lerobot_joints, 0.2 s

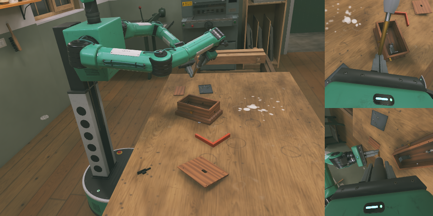R joints 82 4 -76 59 -66 87 14, 625 125 320, -40 48 -78, 50 -59 -63, 35. L joints 67 66 -86 120 -114 38 10, 550 212 195, 43 -51 -74, -77 -64 0, 1. Torso joints 696. Base. Camera 738 -1306 801, -23 85 -48, 97 21 -10
{"right_j1.pos": 82.0, "right_j2.pos": 4.2, "right_j3.pos": -76.3, "right_j4.pos": 59.2, "right_j5.pos": -66.2, "right_j6.pos": 86.9, "right_j7.pos": 14.5, "right_grip.pos": 32, "left_j1.pos": 66.6, "left_j2.pos": 66.0, "left_j3.pos": -86.4, "left_j4.pos": 120.4, "left_j5.pos": -114.1, "left_j6.pos": 37.8, "left_j7.pos": 9.7, "left_grip.pos": 1, "t1.pos": 695.7, "forward.pos": 0.0, "left.pos": 0.0, "turn_left.pos": 0.0}

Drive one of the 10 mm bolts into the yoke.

{"right_j1.pos": 82.1, "right_j2.pos": 4.2, "right_j3.pos": -76.4, "right_j4.pos": 59.3, "right_j5.pos": -66.2, "right_j6.pos": 86.9, "right_j7.pos": 14.6, "right_grip.pos": 0, "left_j1.pos": 66.6, "left_j2.pos": 66.0, "left_j3.pos": -86.4, "left_j4.pos": 120.4, "left_j5.pos": -114.1, "left_j6.pos": 37.7, "left_j7.pos": 9.7, "left_grip.pos": 0, "t1.pos": 695.7, "forward.pos": 0.0, "left.pos": 0.1, "turn_left.pos": 0.0}
